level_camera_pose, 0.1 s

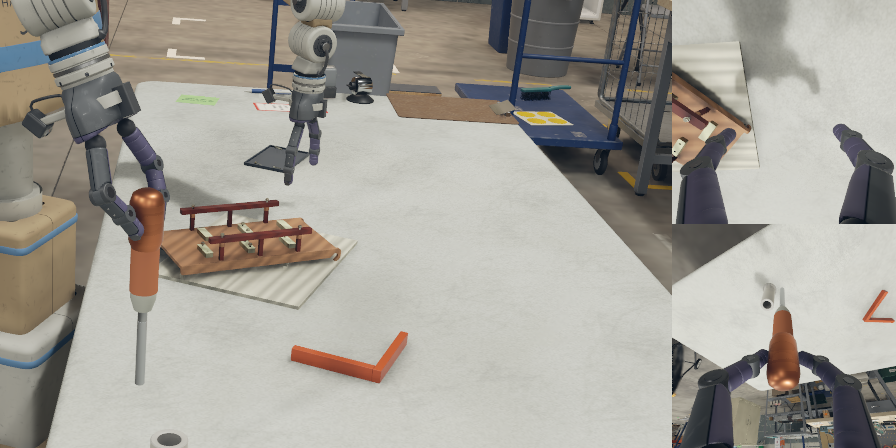R -155 413 1043, 43 90 -11, 33 -4 94, 29, tips 0 -24 145, 0 21 146. L -3 641 1933, 0 100 0, 33 0 95, 114, tips 0 66 146, 0 -65 147. Base. Camera 739, 3 36 93, 100 -9 0
R461603511543590489533496594029t500500500i500500500 L499660733500600500533500595114t500500500i500500500 B500500500

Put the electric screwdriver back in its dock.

R465603506543590489533496594014t500523491i500466484 Lt500499500
